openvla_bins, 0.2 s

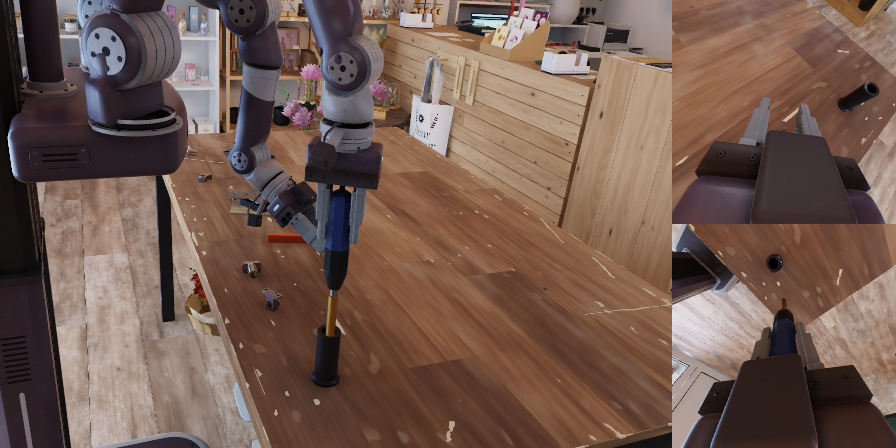R 4 8 862, -7 91 41, 99 13 -11, 33. L -16 32 1211, 68 73 -8, -45 33 -83, 40. Base. Camera 1426, 7 -91 -40

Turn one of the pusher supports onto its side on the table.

128 128 128 128 128 128 61 128 128 128 128 128 128 108 127 118 128
